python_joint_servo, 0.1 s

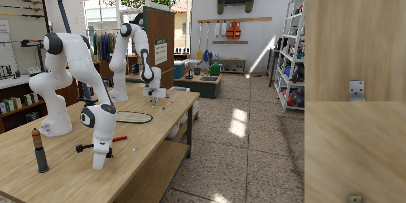R joints -10 33 -11 123 -11 34 -45, 544 -579 25, -21 -14 -97, -56 83 0, 12. L joints -15 15 25 156 46 12 56, 435 299 49, 1 -26 -97, -100 -4 1, 34. Camera 1134 -1221 605, -40 86 -32, 91 42 -2
right.servo_j([-0.181, 0.580, -0.198, 2.140, -0.183, 0.590, -0.786])
right.gripper.move(0.012)
left.servo_j([-0.255, 0.253, 0.433, 2.715, 0.810, 0.214, 0.980])
left.gripper.move(0.034)

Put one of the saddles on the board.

right.servo_j([-0.150, 0.498, -0.200, 2.188, -0.186, 0.636, -0.753])
right.gripper.move(0.011)
left.servo_j([-0.256, 0.253, 0.434, 2.715, 0.812, 0.215, 0.979])
